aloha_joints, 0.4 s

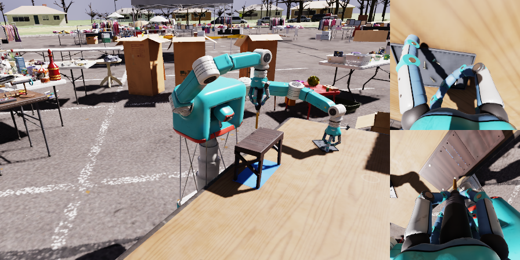R joints 129 44 -82 94 -52 93 67, 379 -55 345, 0 -1 -100, -98 -17 0, 28, tips 0 -20 122, 20 0 123, 0 21 122, -20 0 122. L joints 77 56 -79 57 -85 77 25, 591 410 20, 0 0 -100, 99 15 0, 0, tips 0 5 110, 80 0 119, 0 -6 110, -80 0 119. Torso joints 345. Base. Camera 1070 -1144 722, -67 64 -38, 70 71 -2
[1.337, 0.970, -1.384, 0.986, -1.480, 1.352, 0.430, 0.00, 0.000, 0.005, 0.110, 0.080, 0.000, 0.119, 0.000, -0.006, 0.110, -0.080, 0.000, 0.119, 2.246, 0.767, -1.432, 1.637, -0.909, 1.622, 1.175, 0.22, 0.000, -0.020, 0.122, 0.020, 0.000, 0.123, 0.000, 0.021, 0.122, -0.020, 0.000, 0.122, 0.345, 0.000, 0.000, 0.000]

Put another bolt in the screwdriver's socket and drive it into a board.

[1.367, 1.032, -1.373, 1.116, -1.473, 1.380, 0.499, 0.00, 0.000, 0.003, 0.109, 0.083, 0.000, 0.117, 0.000, -0.003, 0.108, -0.084, 0.000, 0.117, 2.247, 0.767, -1.431, 1.636, -0.908, 1.624, 1.175, 0.10, 0.001, 0.003, 0.108, -0.014, -0.002, 0.099, 0.006, -0.010, 0.102, 0.007, -0.003, 0.106, 0.345, 0.000, 0.000, 0.000]
